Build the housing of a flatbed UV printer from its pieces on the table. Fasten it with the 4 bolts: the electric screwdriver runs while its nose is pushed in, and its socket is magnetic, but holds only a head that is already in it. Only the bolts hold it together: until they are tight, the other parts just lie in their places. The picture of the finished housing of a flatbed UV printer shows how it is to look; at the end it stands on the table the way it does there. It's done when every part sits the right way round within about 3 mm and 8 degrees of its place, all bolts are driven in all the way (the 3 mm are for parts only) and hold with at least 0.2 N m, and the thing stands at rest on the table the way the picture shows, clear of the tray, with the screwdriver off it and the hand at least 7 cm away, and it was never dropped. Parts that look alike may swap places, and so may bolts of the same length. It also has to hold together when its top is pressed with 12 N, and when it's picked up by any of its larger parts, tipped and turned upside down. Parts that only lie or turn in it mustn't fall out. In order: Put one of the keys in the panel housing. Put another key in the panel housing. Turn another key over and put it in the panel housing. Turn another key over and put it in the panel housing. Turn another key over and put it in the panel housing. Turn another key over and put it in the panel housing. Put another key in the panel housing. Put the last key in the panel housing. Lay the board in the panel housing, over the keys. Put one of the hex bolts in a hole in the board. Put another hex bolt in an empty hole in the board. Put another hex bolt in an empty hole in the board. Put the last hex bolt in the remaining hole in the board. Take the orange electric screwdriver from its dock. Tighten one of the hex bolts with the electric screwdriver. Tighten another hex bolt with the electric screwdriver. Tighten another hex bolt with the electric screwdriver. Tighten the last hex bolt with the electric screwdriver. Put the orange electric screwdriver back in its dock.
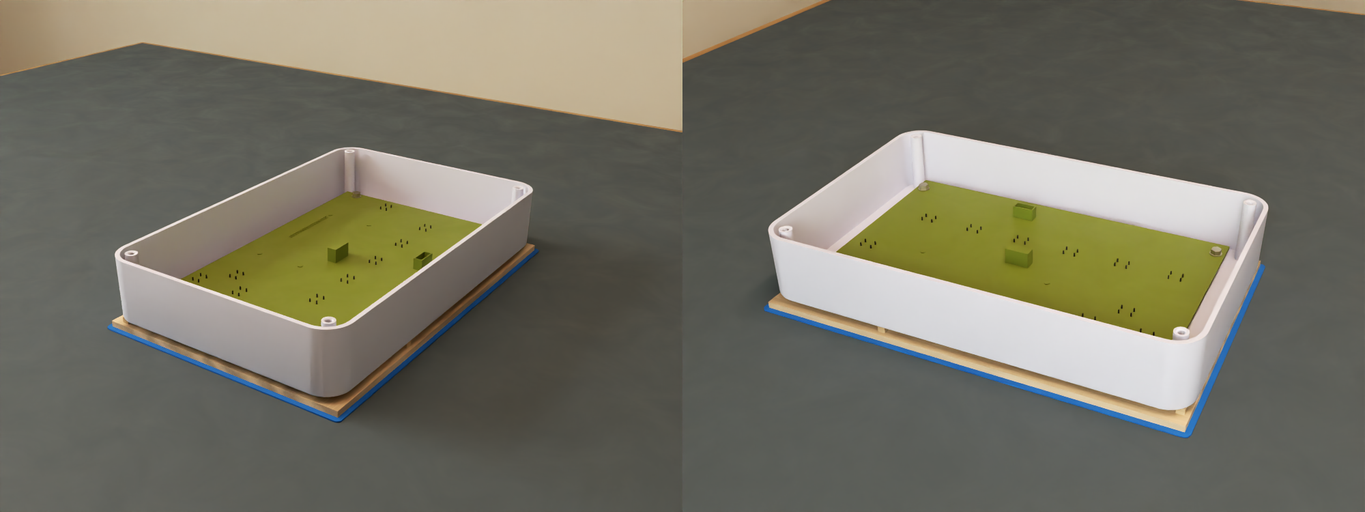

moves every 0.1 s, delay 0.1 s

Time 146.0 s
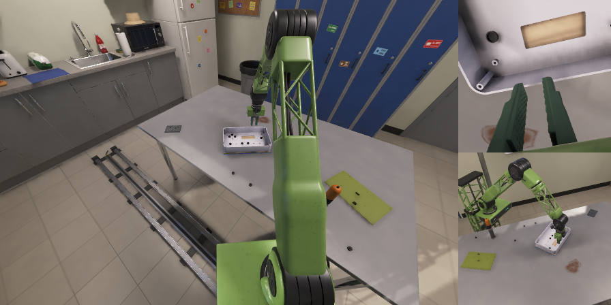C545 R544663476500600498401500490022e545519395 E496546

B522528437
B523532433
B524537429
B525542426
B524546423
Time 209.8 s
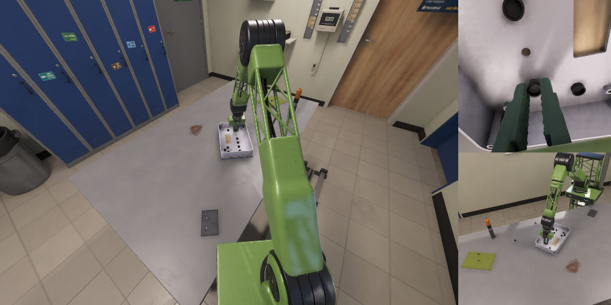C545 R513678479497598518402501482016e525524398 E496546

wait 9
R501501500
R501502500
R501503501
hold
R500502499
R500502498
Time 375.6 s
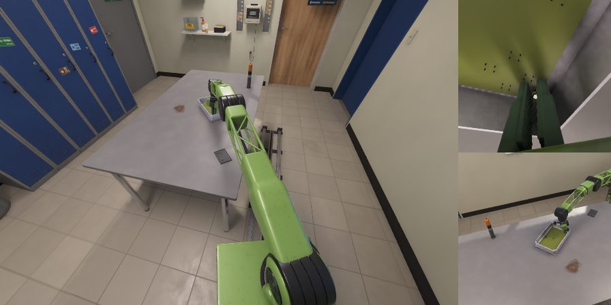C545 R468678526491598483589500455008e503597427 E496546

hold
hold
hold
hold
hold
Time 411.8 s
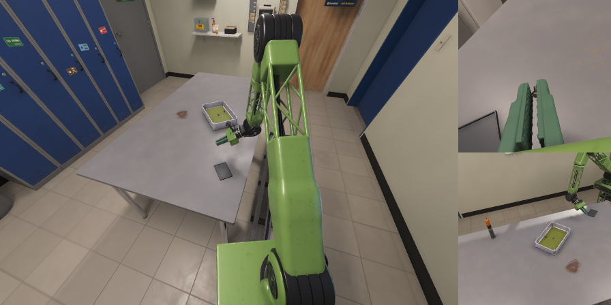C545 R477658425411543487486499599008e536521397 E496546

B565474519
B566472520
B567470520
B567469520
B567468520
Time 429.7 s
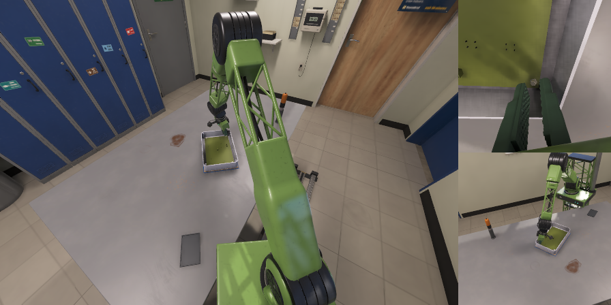C545 R494670463517598509450500586015e505519389 E496546

R510451508499497500537
R517452515499495501500
R523455521499493502500
R530465525499492502500
R534472527499491501500
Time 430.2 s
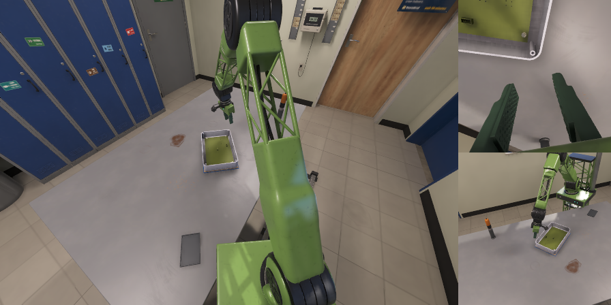C545 R502646470514599510442500582052e514508381 E496546

R537477528498490501500
R537477527498490502500
R538477525498490502500
R539476524499490501500
R541477525499490501500
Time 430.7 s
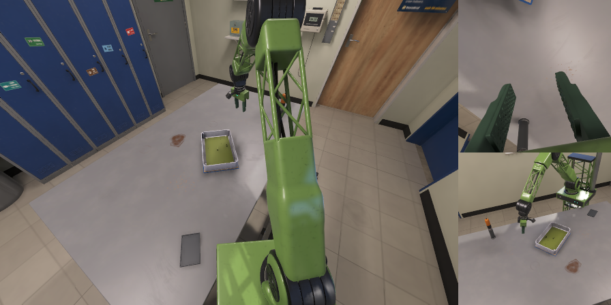C545 R522633484509599508428500570052e528507383 E496546

R543477526498491501500
R544477526498491501500
R544478524498490501500
R545478521498490501500
R545480520498490501500
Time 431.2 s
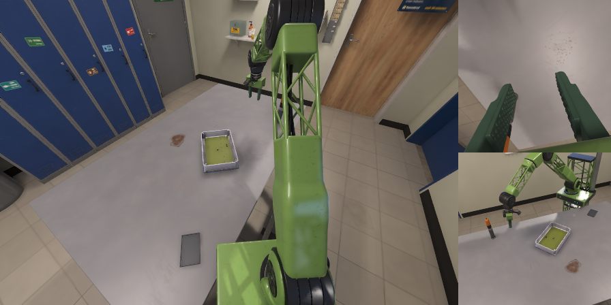C545 R545620497505600506417501556052e542510387 E496546

R545480520498490501500
R546477518498490501500
R547477517498491501500
R547478517498491501500
R547478516498490501500
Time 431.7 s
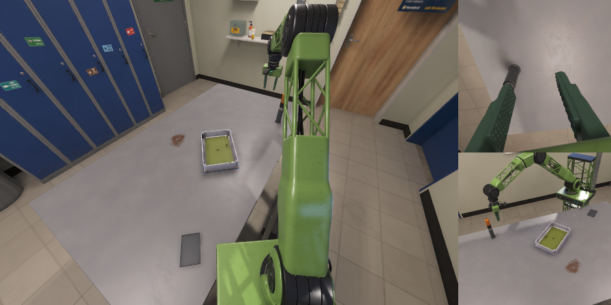C545 R569608507502600503408500540052e557516392 E496546

R548479515498490500500
R549489515498491500500
R548502514498491500500
R539520511498492500500
R527532506498495500500
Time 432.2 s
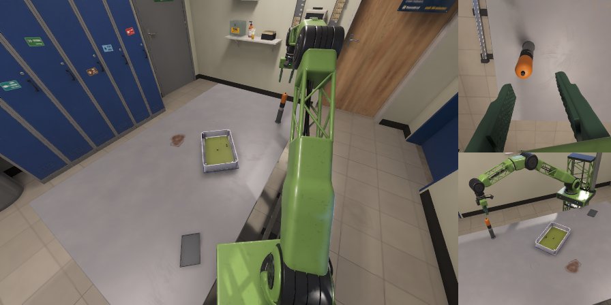C545 R595603514500600499403500522052e571528400 E496546

R513533503499497500500
R506526502
R501513500
hold
hold
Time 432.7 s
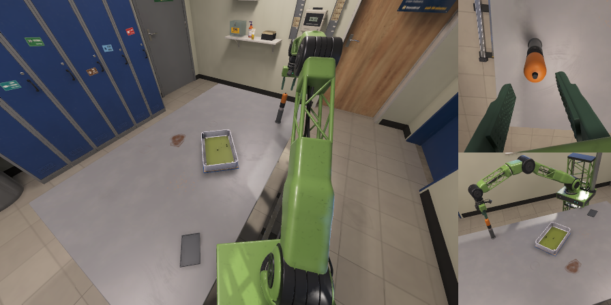C545 R600616516500600498402500519052e576536405 E496546

hold
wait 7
R500501500
R500503500
R500506500
R500511499
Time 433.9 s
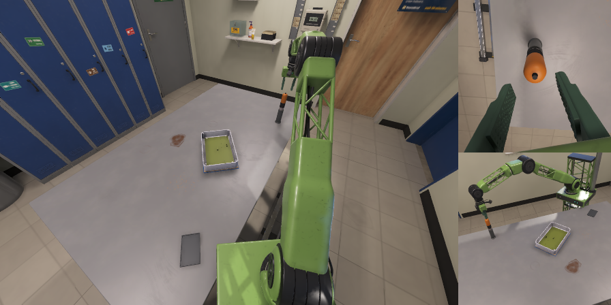C545 R600616516500600498402500519052e576536405 E496546

R499515499
R499515500
R499512500
R500510500501501500500
R500510500
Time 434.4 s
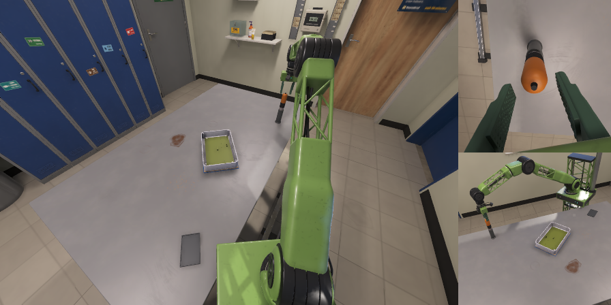C545 R600623516500600498402500519052e576537405 E496546

R500511500500500500500
R500512500
R500513500
R500512500
R500513500
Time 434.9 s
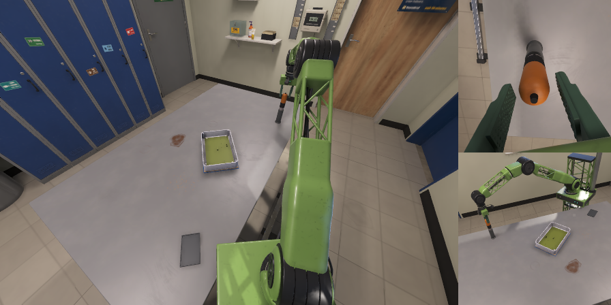C545 R600629516500600499402500519052e577538406 E496546

R501512500
R501511500
R500510500
R500507500
R500504501
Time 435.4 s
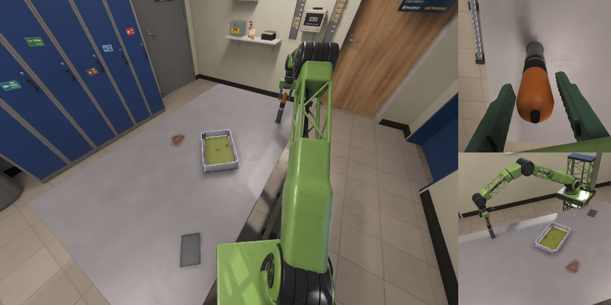C545 R600635516500600499402500519052e577540407 E496546

R500501500
R500500500500500500460
R500499500500500500460
R500500500500500500460
R500501500500500500464
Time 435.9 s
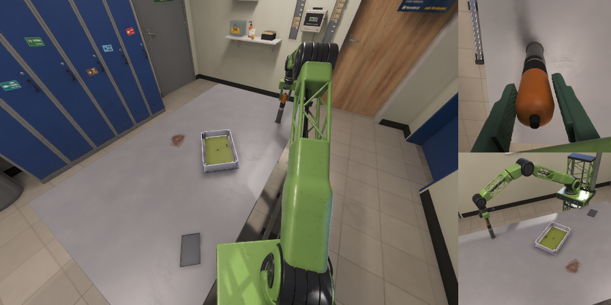C545 R600636516500600499402500519036e577540408 E496546

hold
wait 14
R500499500
R500496500
R500489500
R500480500
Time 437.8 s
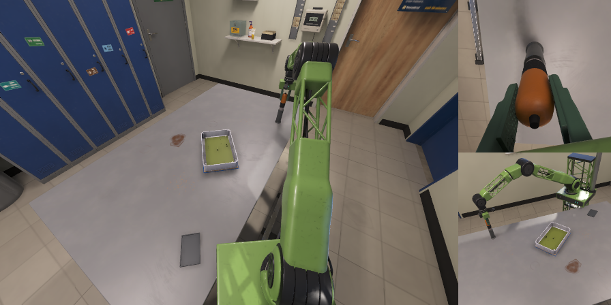C545 R600636516500600499402500519036e577540407 E496546

R500471500
R499465500
R499459500
R500455500
R501457499
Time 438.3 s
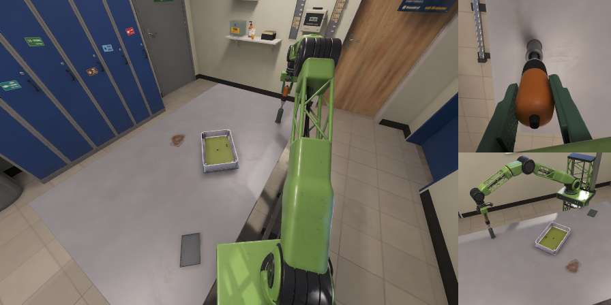C545 R600620516500600499402500519036e576536405 E496546

R501461498
R500470499
R500482501
R500492501
hold
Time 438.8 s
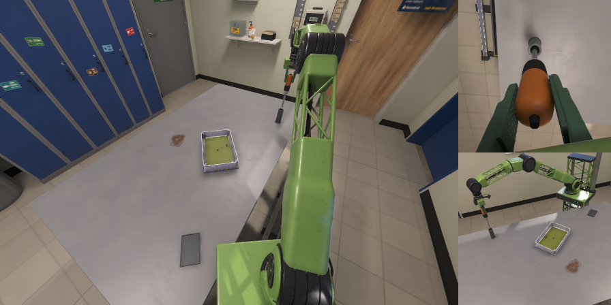C545 R600603515500600499402500519036e576533403 E496546

hold
hold
hold
R500498500
hold
B498502503
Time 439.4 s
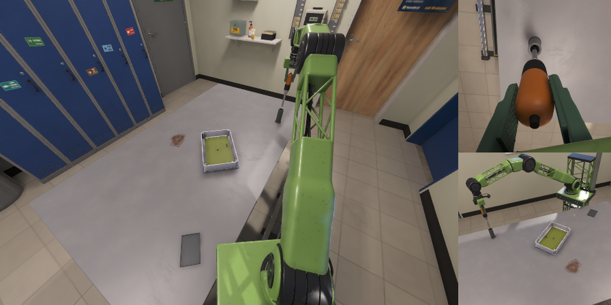C545 R600603515500600499402500519036e576533403 E496546

B490508513
B477516529
B465525544
B458532553
B458535555
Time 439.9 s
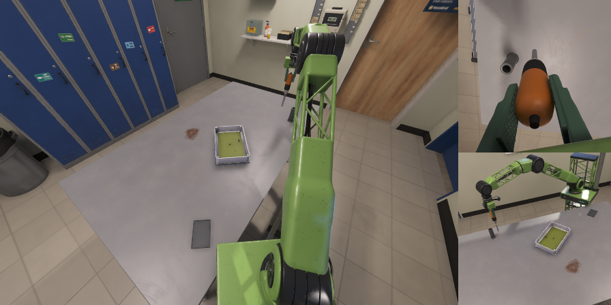C545 R600603516500600499402500519036e581533405 E496546

B463534551
B471528541
B482518527
hold
hold
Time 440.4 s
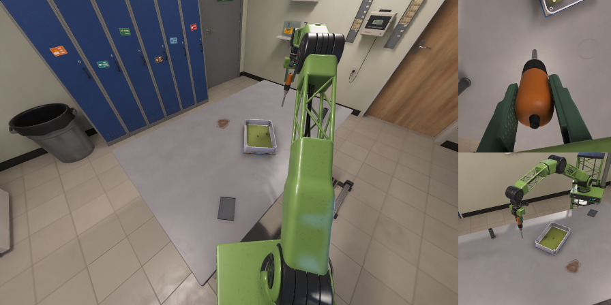C545 R600602516500600499402501519036e577533403 E496546

hold
hold
hold
hold
hold
hold
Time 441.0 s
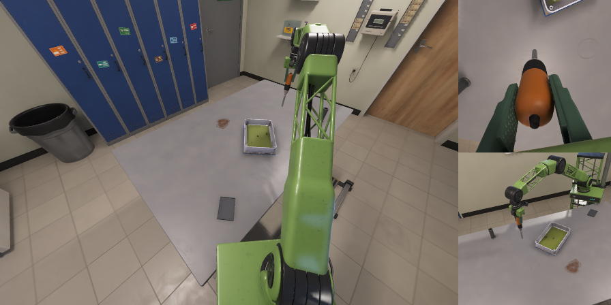C545 R600603516500600499402500519036e576533403 E496546

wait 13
R499499499
R496500497
R490503492500499500500
R482508485500498500500
R473512479500497500500
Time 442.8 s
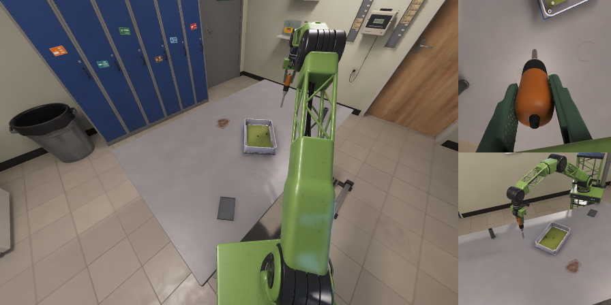C545 R597604513500600499402500518036e575531401 E496546

R466513476500497500500
R464513474500496500500
R465513473500496500500
R468511474499497500500
R473509476499497500500
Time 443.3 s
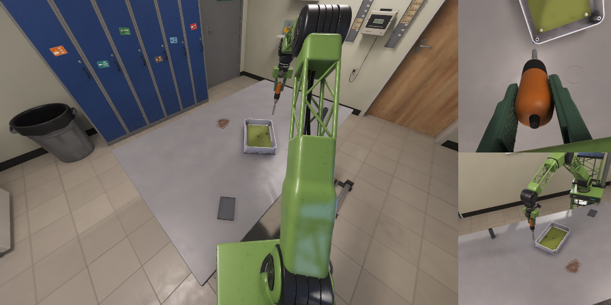C545 R580612500500600499401500512036e565516392 E496546

R481507481
R489504489500499501500
R495501496
hold
hold
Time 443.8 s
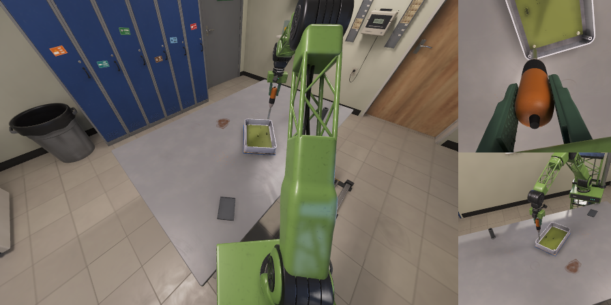C545 R572615493500600499400500510036e560510387 E496546

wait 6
R500499500
hold
hold
hold
R500500500
R500502499
R501508499
R501515499
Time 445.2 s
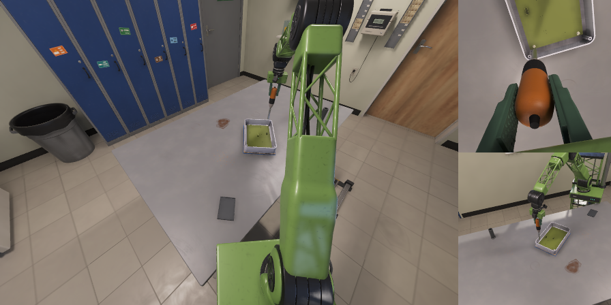C545 R572616493500600499400500510036e560510387 E496546

R500521500
R499522499
R499518499
R500513499
R500508499
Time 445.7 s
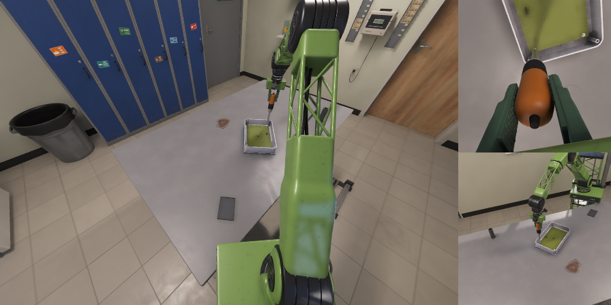C545 R572626493500600499400500510036e561513390 E496546

R500505499
R500502500
hold
R500500499
hold
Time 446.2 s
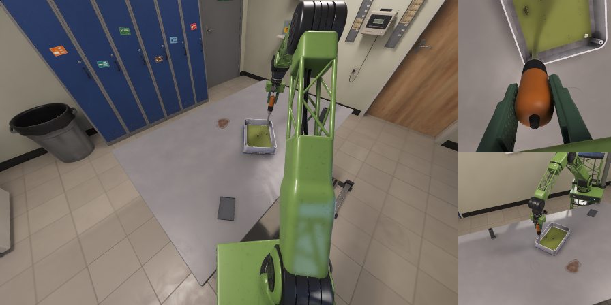C545 R572629493500600499400500510036e561514391 E496546

R500500499
R501500499
hold
R501500500
R500500501
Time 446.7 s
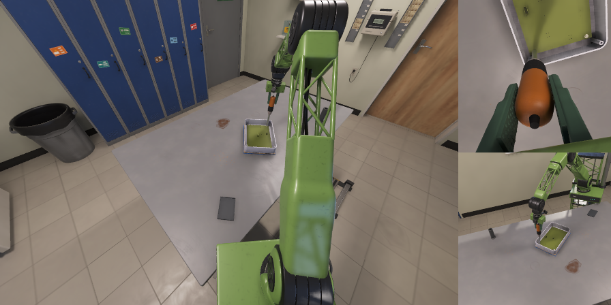C545 R573630492500600499400500510036e561514390 E496546

R500501501
R499501501
hold
R499502500
R500503500
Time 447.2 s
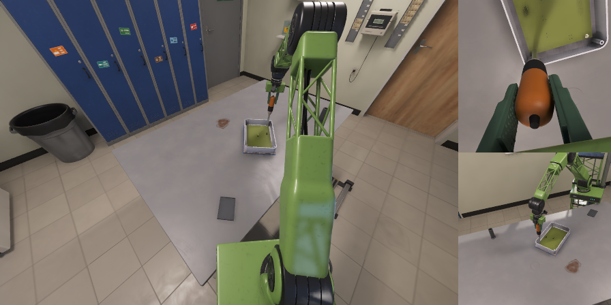C545 R573630493500600498400500510036e561515391 E496546

hold
R501502500
R501501501
hold
R500500500
